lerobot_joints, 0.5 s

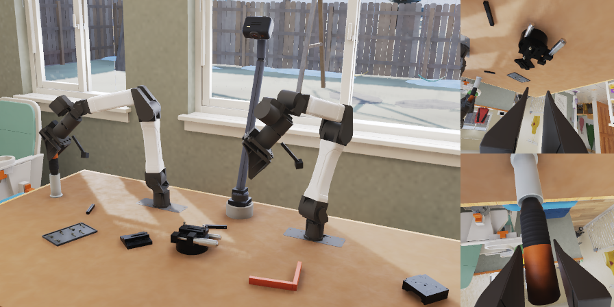R joints -75 5 99 31 90 0, 172 -720 164, 18 -68 -71, 97 26 0, 44. L joints 25 -20 94 73 64 -34, 259 149 257, 25 -60 -76, 92 39 -1, 24. Camera 1555 667 728, -87 -40 -28, -42 91 2
{"right_j1.pos": -75.1, "right_j2.pos": 4.5, "right_j3.pos": 99.3, "right_j4.pos": 31.3, "right_j5.pos": 90.1, "right_j6.pos": 0.1, "right_grip.pos": 59, "left_j1.pos": 25.0, "left_j2.pos": -20.3, "left_j3.pos": 94.4, "left_j4.pos": 73.4, "left_j5.pos": 63.9, "left_j6.pos": -33.8, "left_grip.pos": 32}

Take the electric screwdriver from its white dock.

{"right_j1.pos": -75.1, "right_j2.pos": 4.6, "right_j3.pos": 97.6, "right_j4.pos": 33.3, "right_j5.pos": 90.1, "right_j6.pos": 0.2, "right_grip.pos": 35, "left_j1.pos": 25.0, "left_j2.pos": -20.3, "left_j3.pos": 94.4, "left_j4.pos": 73.4, "left_j5.pos": 63.9, "left_j6.pos": -33.8, "left_grip.pos": 32}
